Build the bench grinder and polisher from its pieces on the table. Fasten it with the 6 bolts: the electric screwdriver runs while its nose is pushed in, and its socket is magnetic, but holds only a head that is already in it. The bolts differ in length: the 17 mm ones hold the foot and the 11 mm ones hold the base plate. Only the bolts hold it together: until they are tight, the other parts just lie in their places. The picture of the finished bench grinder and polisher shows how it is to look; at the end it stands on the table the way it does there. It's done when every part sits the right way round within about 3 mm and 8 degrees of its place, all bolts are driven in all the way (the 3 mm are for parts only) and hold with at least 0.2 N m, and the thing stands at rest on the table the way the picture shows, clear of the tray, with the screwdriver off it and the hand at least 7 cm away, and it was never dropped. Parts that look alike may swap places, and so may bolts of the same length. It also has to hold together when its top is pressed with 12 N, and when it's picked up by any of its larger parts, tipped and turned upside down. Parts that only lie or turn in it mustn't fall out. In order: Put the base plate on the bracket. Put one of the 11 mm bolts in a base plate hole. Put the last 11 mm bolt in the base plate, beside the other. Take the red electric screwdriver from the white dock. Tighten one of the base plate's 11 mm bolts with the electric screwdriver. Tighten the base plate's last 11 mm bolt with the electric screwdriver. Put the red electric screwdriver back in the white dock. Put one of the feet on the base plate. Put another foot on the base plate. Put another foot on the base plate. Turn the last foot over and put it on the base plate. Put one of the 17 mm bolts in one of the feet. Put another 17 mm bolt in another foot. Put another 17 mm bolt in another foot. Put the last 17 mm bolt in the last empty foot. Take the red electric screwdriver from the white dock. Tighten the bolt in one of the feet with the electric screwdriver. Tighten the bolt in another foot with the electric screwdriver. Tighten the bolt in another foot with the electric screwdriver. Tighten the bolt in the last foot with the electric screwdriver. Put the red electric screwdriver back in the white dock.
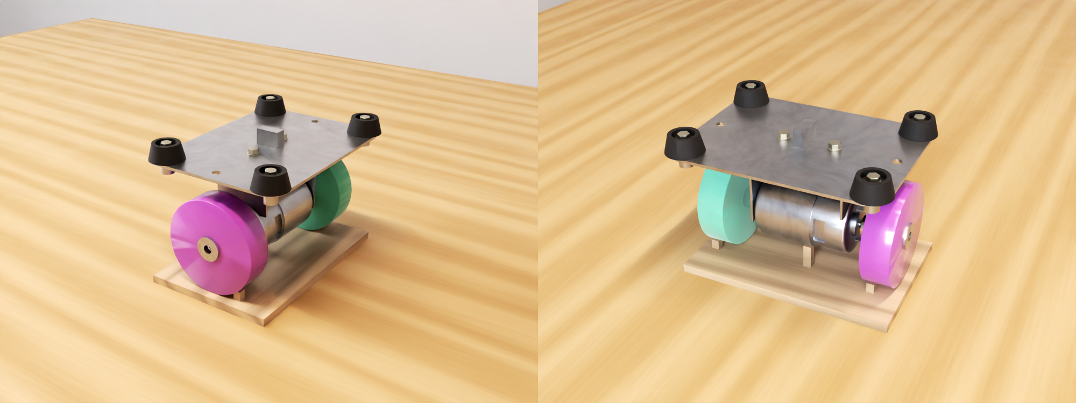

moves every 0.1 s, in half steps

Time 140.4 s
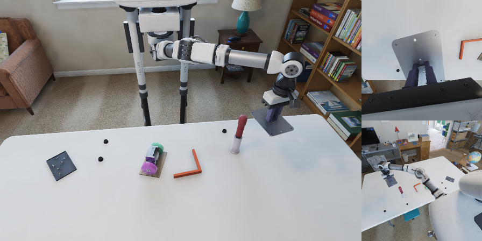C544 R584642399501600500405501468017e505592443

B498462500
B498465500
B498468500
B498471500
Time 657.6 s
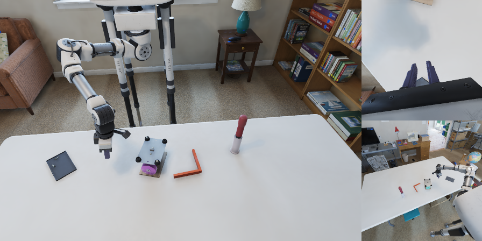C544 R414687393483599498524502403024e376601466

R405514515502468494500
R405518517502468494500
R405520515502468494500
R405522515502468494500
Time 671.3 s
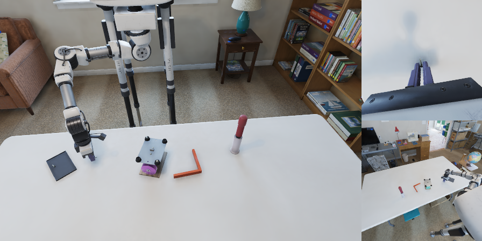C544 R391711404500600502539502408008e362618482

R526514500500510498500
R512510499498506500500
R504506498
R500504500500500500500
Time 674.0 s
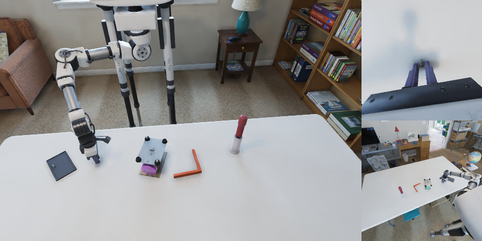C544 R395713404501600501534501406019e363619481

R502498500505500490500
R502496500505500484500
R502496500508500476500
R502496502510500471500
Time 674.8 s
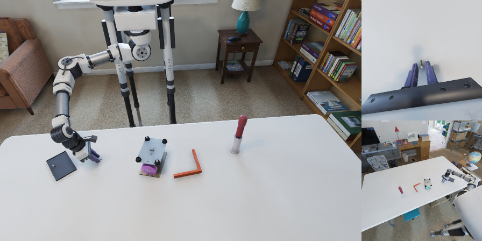C544 R396712405537592514534501406019e362631482

R502496502512498467500
R502498502512500467500
R502498500514500467500
R502498500514500467500
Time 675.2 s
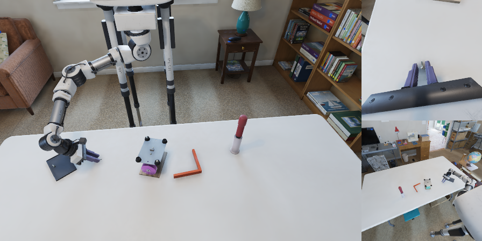C544 R396711405556580522535501406019e365640478

R502498500512500467500
R500498502512500467500
R500498500512500469500
R500500498510500473500
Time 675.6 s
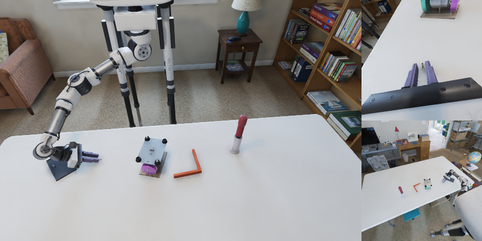C544 R396710405576558529535501406019e372649472

R500500498508500478500
R500500500507498484500
R500502502505498490500
hold
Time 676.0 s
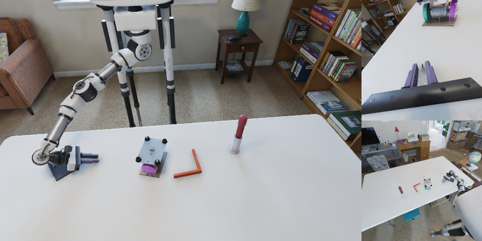C544 R396710405582547532536501407019e379653465

R500500500
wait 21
R500500500500500500495
R500502500
hold
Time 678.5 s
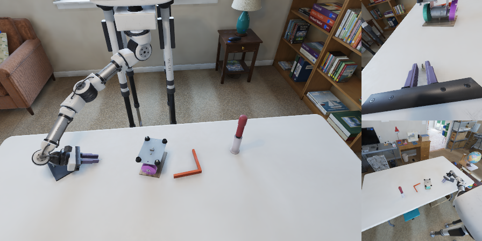C544 R396710405582547532536501407019e379653465

R500502500500500500505
R500500500
hold
R500500500
R500504500
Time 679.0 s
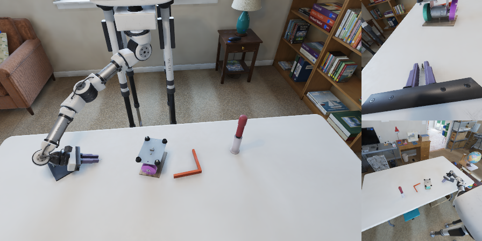C544 R396711405582547532536501407014e379653465

hold
R500504500
R500504500
R500504500
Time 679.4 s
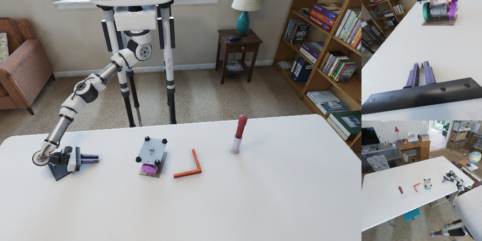C544 R396712405582547532536501407014e380654465

hold
R500502500
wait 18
R500502500500500500486
hold
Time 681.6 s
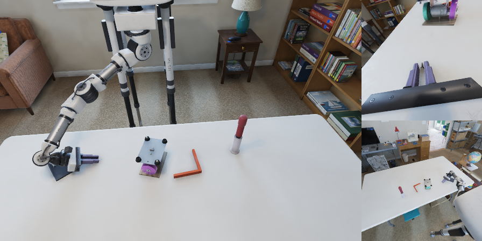C544 R396712405583546532536501407014e380654464

hold
hold
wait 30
R500500502
R502496500500500502500
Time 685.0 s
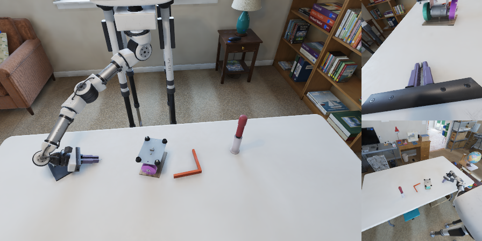C544 R396712405583546532536501407008e380654465

R506488498500502504500
R512482495497502508500
R522478494495504516500
R535476490492504524500
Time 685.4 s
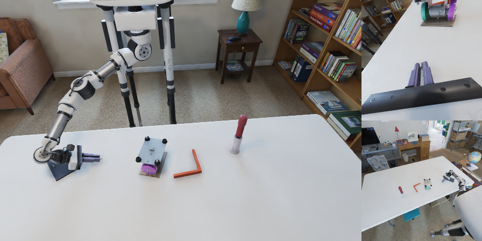C544 R399708404580553530535502406008e374650470

R545476489490506529500
R551476485488508531500
R551476485488508533500e475442518
R551476483490508535500
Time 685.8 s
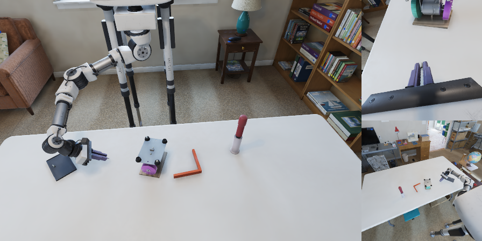C544 R410703401566572522530502404008e367640476

R553476482490506535500
R553478482490506535500
R553476484490508535500
R551474485491508537500
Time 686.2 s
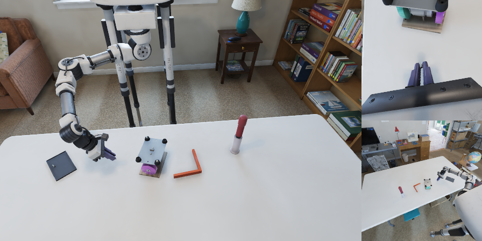C544 R421698397545589512524502403008e367626474

R549474485491506537500
R551474483492506536500
R549474483494508536500
R549472483493508538500
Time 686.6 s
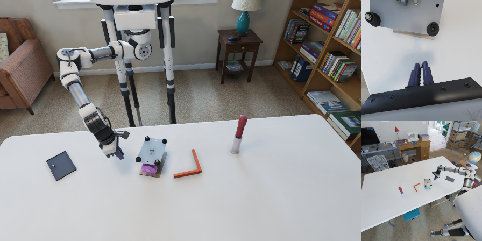C544 R432693394519598506518502402008e375610465

R551472483493506538500
R551470485493506538500
R549470487495506538500
R547470487496506536500
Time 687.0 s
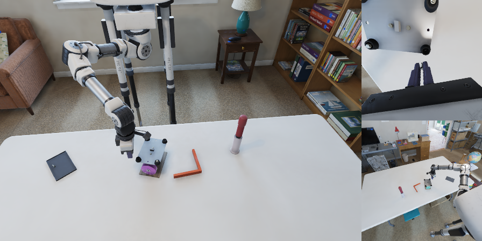C544 R443686391491600501513502401008e391598453

R545476487496506532500e573486459
R537482491498506526500e556506466
R524492494499504518500
R514498497499502512500
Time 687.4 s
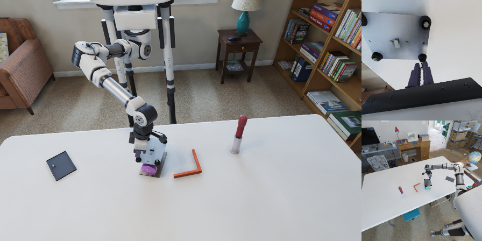C544 R451682389471596500508502400008e404597446

R506502498
R502504500500500502500
R500504500
hold
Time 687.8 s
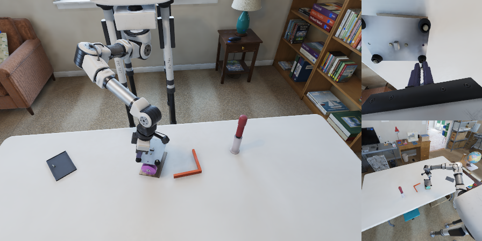C544 R452683389468595499508502400008e406597445

R500502500
R500502500
hold
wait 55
R500502498
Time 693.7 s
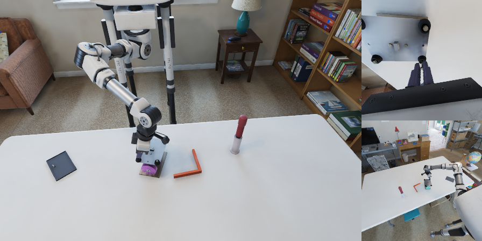C544 R452683388469595499508502400008e406597445

R500504498
R500506498
R500506498
R500506500
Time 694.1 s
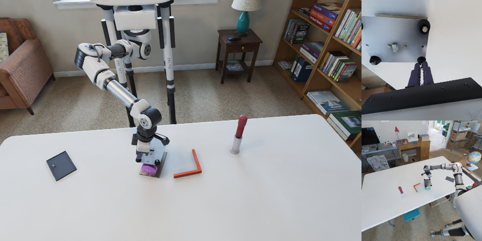C544 R452684388469595500508502400008e407598444

R500504500
R500504500
hold
R500502500
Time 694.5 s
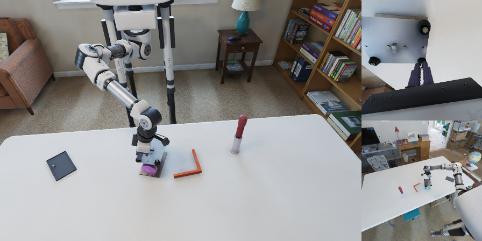C544 R452685388469595500508502400008e407598444

R500502500
hold
R500502500
R500502500
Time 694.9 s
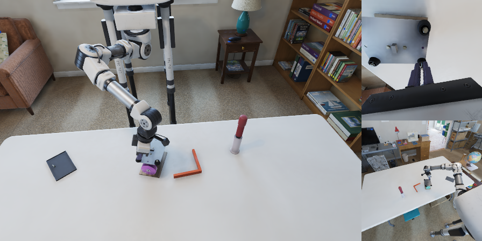C544 R452686388469595499508502400008e407599444

R500502500
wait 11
R500502500
R500504500
R500504500
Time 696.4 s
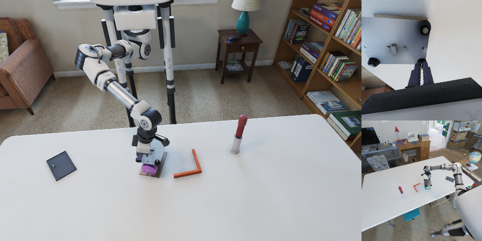C544 R452686388469595499508502400008e407599444

R500504500
R500504500
hold
R500502500500500500514
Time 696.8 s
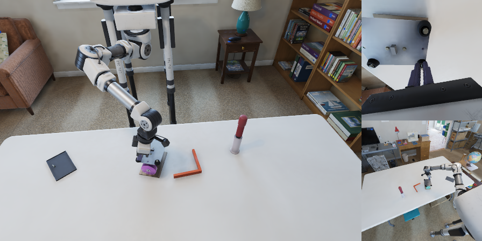C544 R452687388469595499508502400008e407599444

R500502500500500500504
hold
hold
hold
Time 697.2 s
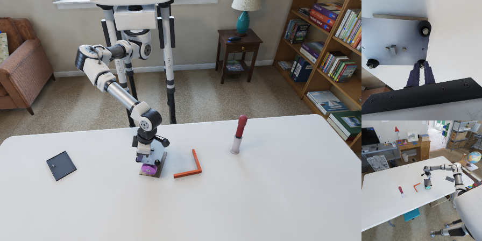C544 R452687388469595499508502400012e407599444

hold
hold
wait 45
R500498500
R500496500
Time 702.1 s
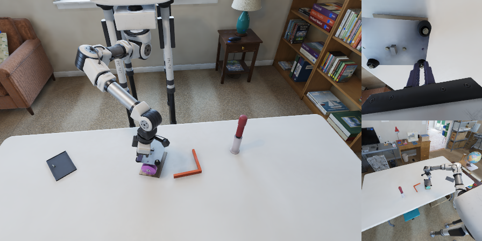C544 R452687388469595499508502400012e407599444

R498494500
R496490502500504500500
R492486501500508500500
R484486501500514498500
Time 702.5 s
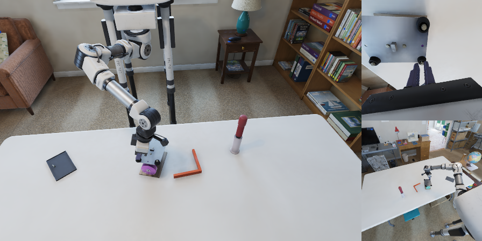C544 R451685388469595501504502400012e406598445

R476492502500522498500
R470498504500530498500
R466504504498536496500
R464508504498538496500
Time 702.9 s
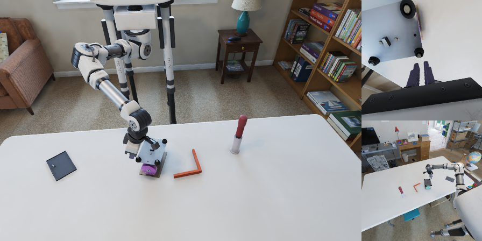C544 R444685389472596507480502402012e402598446

R462510503500538496500
R462510505500538496500
R464510505498538498500
R464508506498538498500
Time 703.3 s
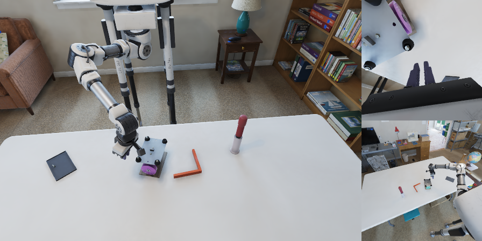C544 R436687390477596514453502412012e397600449

R462508503498536498500
R462508503498538498500
R462510505498538498500
R462510505498538498500
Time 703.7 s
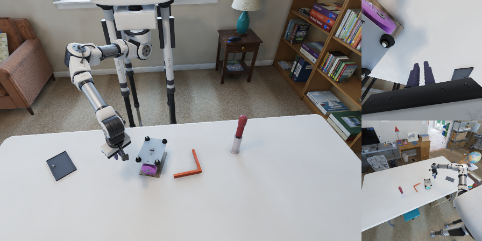C544 R427689391484597518430502429012e392601452

R464508504496536498512
R462508501496536498500
R462510503498538498500
R462510503498538498500
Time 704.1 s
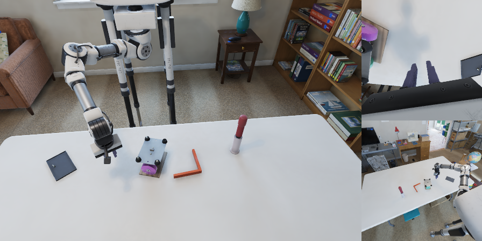C544 R419690392491598520413502451024e387602455

R464508502496538498500
R464508502496538498500
R462510501496538500500
R462510501496538500500
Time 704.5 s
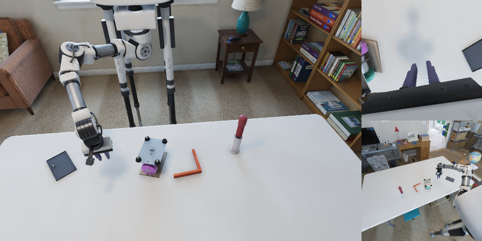C544 R412692392497598519403502475024e382603459

R462508501496538500500
R462508501498536500500
R462508501498536500500
R462510501496538500500
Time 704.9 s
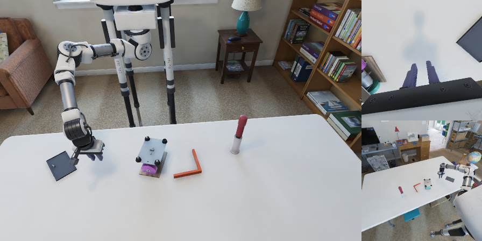C544 R403694392503599516400502506024e378604463

R460508501496538500500
R462508501496538502500
R462508501496538502500
R462508501496538502500
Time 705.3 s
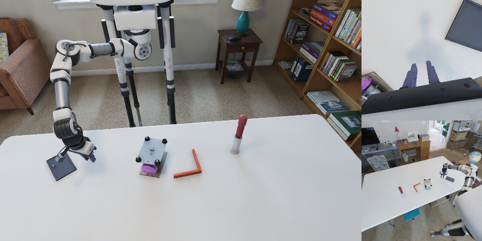C544 R394696392506599512406502535024e374604467

R462508501498538502500
R462508499498536502500
R462510499496536502500
R460510501496538502500
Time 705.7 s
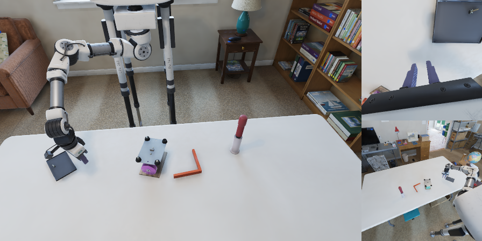C544 R386698393508599508420502560024e372604470

R460508501498538502500
R460508501498538502500
R460508501498538504500
R460508501498538504500
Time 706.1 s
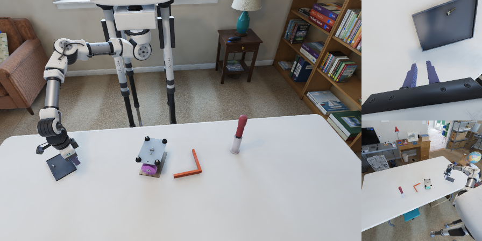C544 R377700393507600504440501580024e370605473

R460508501498538504500
R460510501498538504500
R460510501498536504500
R460508501498536502500
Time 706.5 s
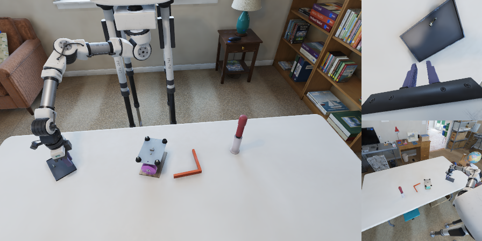C544 R369702393506600501462501593024e369605474

R460508503500538502500e491516509
R458508503500538504500
R460510501500538504500
R460508501500538504500
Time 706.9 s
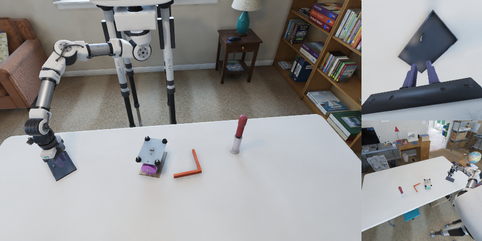C544 R359704394503600499494501600024e367607476

R460510503500536504500
R460510501500536504500
R462512501502536504500
R466510502502532504500e496518500
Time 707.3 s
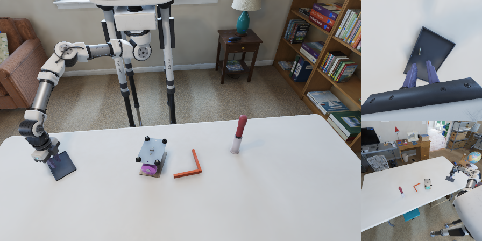C544 R351706394500600499521501598024e367609475

R474510502500524502500
R482512503500516502500e494522506
R488512501500510502500
R496508500
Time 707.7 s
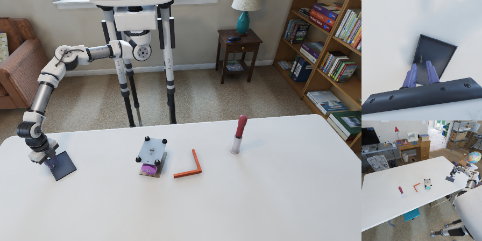C544 R347708394499600499532501595024e366614476

R498504500500502500500
hold
R500502500
hold
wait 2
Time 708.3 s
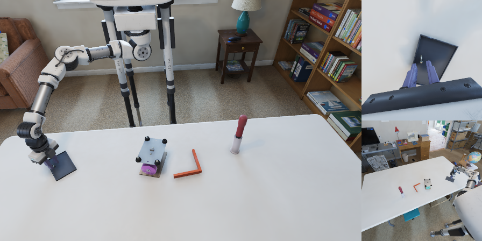C544 R347709394499600499532501595024e366614475

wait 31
R500502500500500500488
hold
R500506500
R500510500
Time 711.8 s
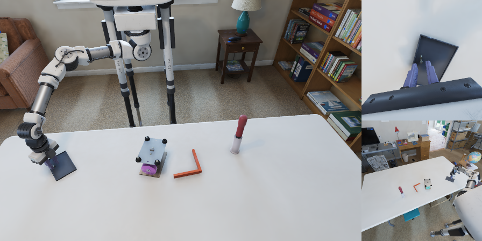C544 R347710394499600499532501595015e366614475

R500512500
R500512500
R500510500
R500508500
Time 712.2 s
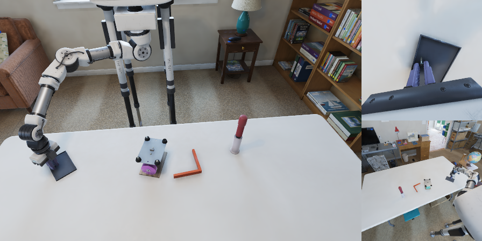C544 R347712394499600499532501595012e366616475

R500506500
R500504500
R500502500
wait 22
R500500500500500500488
hold
hold
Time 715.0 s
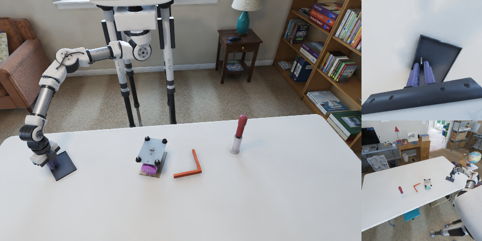C544 R347713394499600499532501595012e366617475

hold
hold
hold
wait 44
R500498500
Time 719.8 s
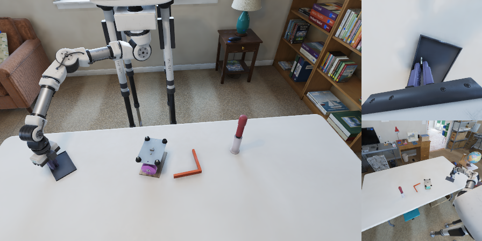C544 R347713394499600499532501595008e366617475

R502494500500498500500
R506490500500494500500
R510488501500488500500
R516486499500482500500
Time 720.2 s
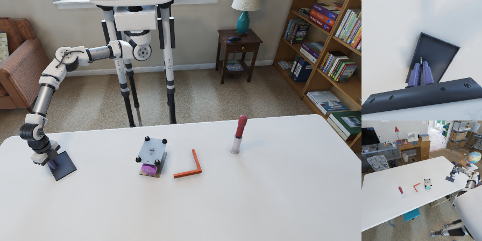C544 R349711394499600499526501597008e366615475

R524484500500476500500
R532486500500470500500
R534490498500466500500
R536494498500464498500
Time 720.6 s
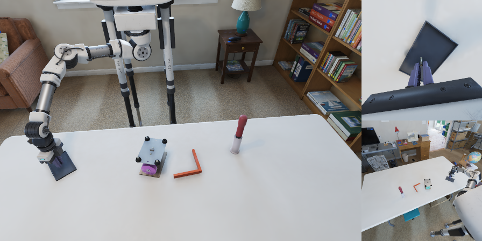C544 R355708394499600499503501600008e366612476

R536494498500462498500
R536494500500462500500
R538494501500462500500
R538496499500462500500
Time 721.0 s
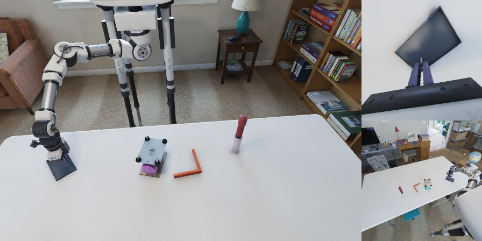C544 R363707394500600499474501597008e366610477

R538498499500464500500
R538498501500464500500
R538496501500462500500
R536496498500462500500
